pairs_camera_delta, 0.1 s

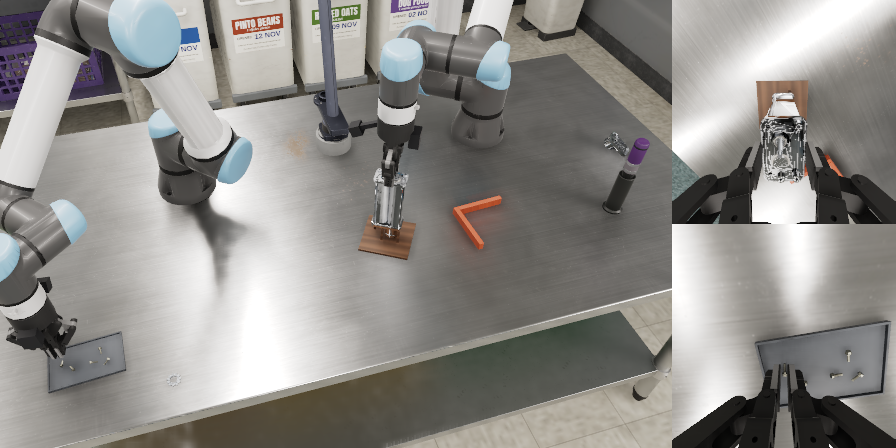R -556 245 1149, 1 69 72, 98 -13 12, 7. L 122 -116 1268, 0 69 73, 27 -70 66, 42. Camera 1043, -1 -70 -72

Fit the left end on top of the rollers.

R: position x=+0 y=+0 z=+0 grip=+2 | L: position x=+0 y=+2 z=+3 grip=-10
